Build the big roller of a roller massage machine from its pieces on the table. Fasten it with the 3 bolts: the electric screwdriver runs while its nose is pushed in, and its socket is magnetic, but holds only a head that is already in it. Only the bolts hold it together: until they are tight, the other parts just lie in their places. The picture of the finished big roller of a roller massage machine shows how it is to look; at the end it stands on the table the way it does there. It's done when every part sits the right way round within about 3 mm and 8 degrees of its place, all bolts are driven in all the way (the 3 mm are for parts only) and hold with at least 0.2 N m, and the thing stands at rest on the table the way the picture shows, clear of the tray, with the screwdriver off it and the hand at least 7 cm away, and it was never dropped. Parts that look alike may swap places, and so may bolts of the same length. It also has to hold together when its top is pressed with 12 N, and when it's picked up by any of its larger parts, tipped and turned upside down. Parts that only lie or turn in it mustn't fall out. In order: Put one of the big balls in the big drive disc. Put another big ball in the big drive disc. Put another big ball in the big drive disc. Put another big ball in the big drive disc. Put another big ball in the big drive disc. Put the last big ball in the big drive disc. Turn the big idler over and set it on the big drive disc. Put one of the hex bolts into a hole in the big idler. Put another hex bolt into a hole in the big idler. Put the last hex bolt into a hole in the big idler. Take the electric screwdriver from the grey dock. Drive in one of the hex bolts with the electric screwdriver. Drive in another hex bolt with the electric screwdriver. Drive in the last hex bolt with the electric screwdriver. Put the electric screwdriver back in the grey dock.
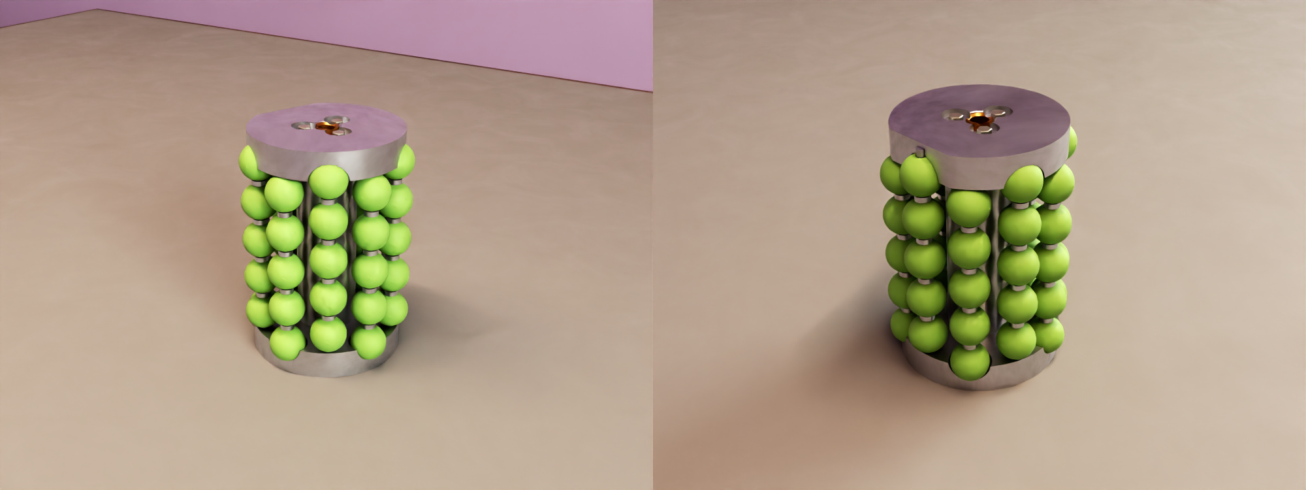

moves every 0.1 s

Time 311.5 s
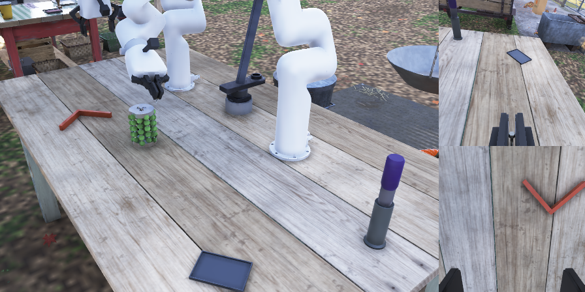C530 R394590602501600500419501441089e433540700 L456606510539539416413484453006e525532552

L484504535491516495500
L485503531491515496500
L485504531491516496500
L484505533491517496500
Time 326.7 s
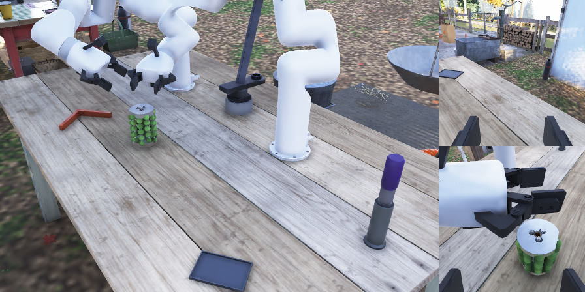C530 R421614549585549482472513405089e386572665 L444609526483516403402492516062e533533559

R515511473491493485500 L508493448510496502500e508475459
R516511474492492485500 L509493448510496502500
R518514477492492484500 L509494448510496502500
R519514482492492485500 L509496448509496502500
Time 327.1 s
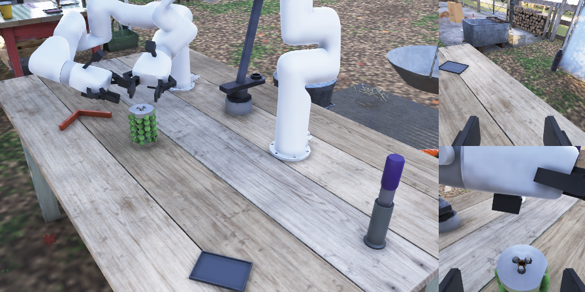C530 R428619538596526488486506401089e382588650 L448607504488530405401487508062e537523540

R517517488493494487500 L509495446509496502500
R516512494495496492500 L510494446510496502500
R509511498498498496500 L511494447510496502500
L512493447510496502500e523501441
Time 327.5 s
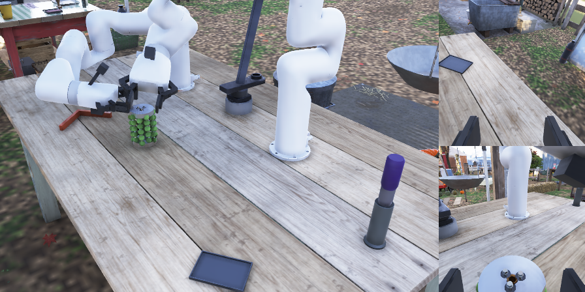C530 R434625535599512494494500400089e383598643 L452604482493543410401484500062e543519516

L514493450510496502500
L518493449511495502500e533511445
L522493454511495502500
L527492454511494502500e543519458
